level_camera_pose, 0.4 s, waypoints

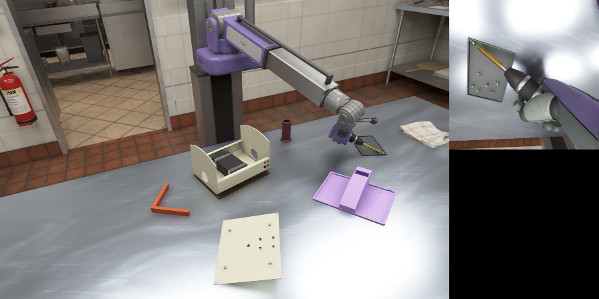R 454 651 1117, 32 28 91, -27 94 -20, 0, tips 36 65 102, 19 31 76, 6 29 74, -8 26 68, -19 29 64. Base. Camera 711, -3 53 84, 100 6 0
R614663529532528591473594480000t500500500i500500500m500500500r500500500l500500500 B500500500

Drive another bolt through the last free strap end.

R616663531537529588472594481000t497510493i501499476m500500499r500502486l504501496 B500501500
